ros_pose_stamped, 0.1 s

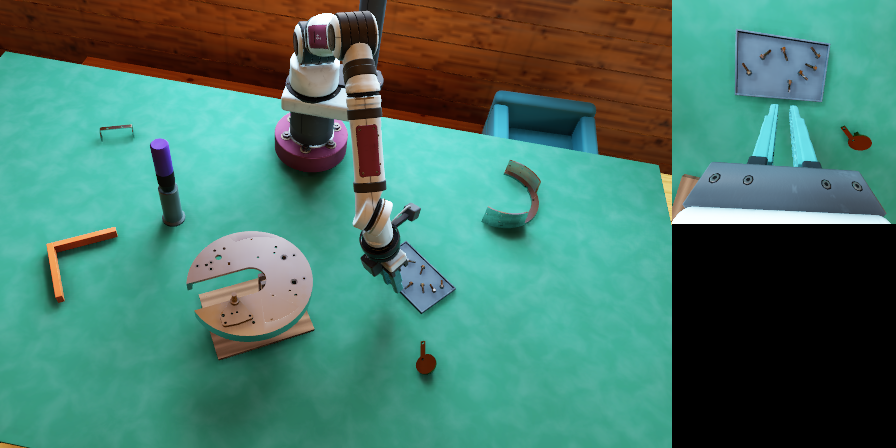R 370 236 42, -16 26 -95, 65 75 9, 16. Camera 1067 175 1042, -63 -6 -77, -18 98 7
pose: {position: {x: 0.3701, y: 0.2362, z: 0.0420}, orientation: {x: -0.340, y: -0.928, z: -0.094, w: 0.120}}
gripper: {position: 0.0162}

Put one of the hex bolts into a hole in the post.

pose: {position: {x: 0.3565, y: 0.2358, z: 0.0445}, orientation: {x: -0.386, y: -0.899, z: -0.130, w: 0.160}}
